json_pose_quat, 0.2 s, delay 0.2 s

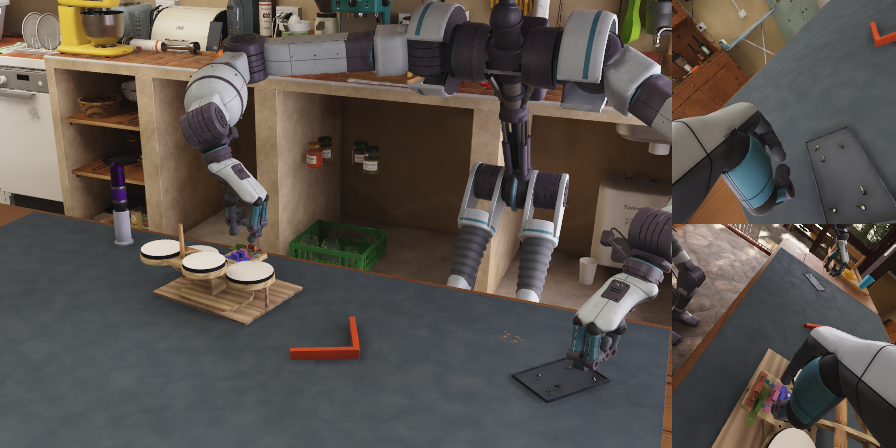R 643 -428 885, 0 -15 -99, 12 98 -15, 14, tips 21 34 153, 23 83 155, 8 54 93. L 781 362 830, 0 0 -100, -91 42 0, 0, tips 24 -44 134, 27 -72 136, 9 -54 93. Base. Camera 2017 472 1547, -84 -41 -37, -44 90 0
{"right": {"position": [0.643, -0.428, 0.885], "rotation": [0.003, 0.061, 0.995, -0.076], "gripper": 0.014, "thumb": [0.021, 0.034, 0.153], "index": [0.023, 0.083, 0.155], "middle": [0.008, 0.054, 0.093]}, "left": {"position": [0.781, 0.362, 0.830], "rotation": [0.001, 0.536, -0.844, 0.001], "gripper": 0.000, "thumb": [0.024, -0.044, 0.134], "index": [0.027, -0.072, 0.136], "middle": [0.009, -0.054, 0.093]}, "base": [0.000, 0.000, 0.000]}

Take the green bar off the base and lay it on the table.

{"right": {"position": [0.650, -0.457, 0.885], "rotation": [0.002, 0.102, 0.995, -0.004]}}
